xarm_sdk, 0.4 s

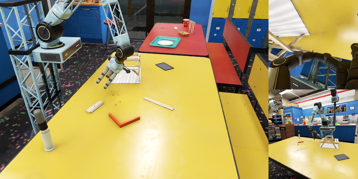R 472 -45 110, -47 43 -77, -33 -90 -29, 0, tips 0 -13 158, 30 111 168, 0 9 160, -30 114 166. Base. Camera 825 -1326 729, -12 86 -49, 99 14 -1
arm.set_servo_cartesian([472.4, -45.2, 110.3, -159.0, 34.7, -8.2])
arm.set_gripper_position(0)
arm.move_thumb(0.0, -13.2, 158.1)
arm.move_index(30.3, 110.6, 167.9)
arm.move_middle(0.0, 9.3, 160.3)
arm.move_ring(-30.3, 114.2, 165.9)
base.move(0.0, 0.0, 0.0)

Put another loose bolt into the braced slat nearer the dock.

arm.set_servo_cartesian([467.6, -1.8, 131.7, -149.5, 53.1, -23.1])
arm.move_thumb(0.0, -11.1, 157.0)
arm.move_index(30.3, 110.3, 168.1)
arm.move_middle(0.0, 6.7, 159.2)
arm.move_ring(-30.3, 116.6, 164.0)
base.move(0.0, 0.1, 0.0)
